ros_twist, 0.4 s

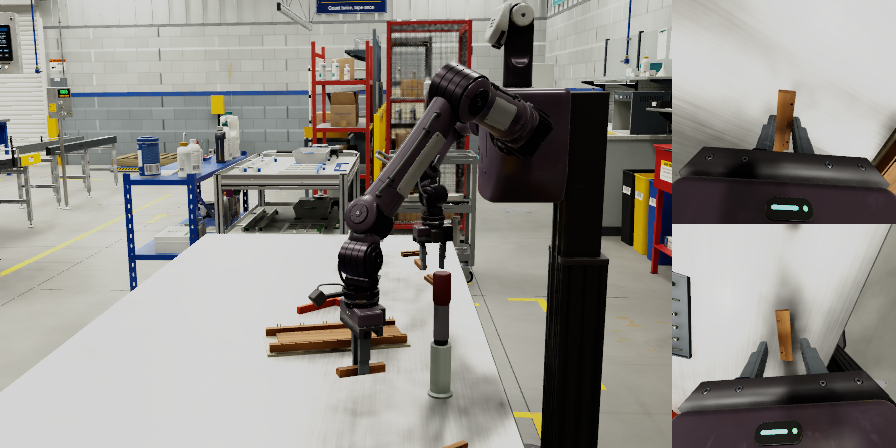R 241 -257 815, 0 0 -100, -95 -30 0, 46. L 413 541 818, 0 0 -100, 38 -92 0, 21. Base. Camera 347 1821 1336, 9 -98 -19, -100 -8 -1

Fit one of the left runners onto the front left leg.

right_twist: {linear: {x: 0.000, y: 0.000, z: 0.000}, angular: {x: 0.00, y: 0.00, z: 0.00}}
right_gripper: {position: 0.046}
left_twist: {linear: {x: 0.000, y: -0.003, z: 0.221}, angular: {x: 0.00, y: 0.00, z: 0.00}}
left_gripper: {position: 0.000}
cmd_vel: {linear: {x: 0.000, y: 0.000}, angular: {z: 0.000}}
